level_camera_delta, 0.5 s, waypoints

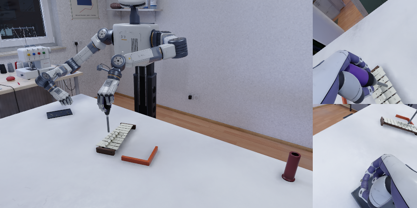R -571 571 1370, 18 93 31, 86 0 -51, 0, tips 18 40 106, 19 52 108, 7 45 63, -10 43 57, -22 42 52. L -236 426 989, 2 100 1, 42 -1 91, 27, tips 15 -23 124, 24 -65 125, 7 -65 125, -10 -44 56, -22 -42 51. Base. Camera 617, 0 38 93, 100 -1 0

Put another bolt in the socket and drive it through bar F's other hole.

R571418540525523481500t503518488i504483487m500500499r500500499l501500500 L484462540500524500485t502465487i497515495m499513495r500500500l500500501 B500500500
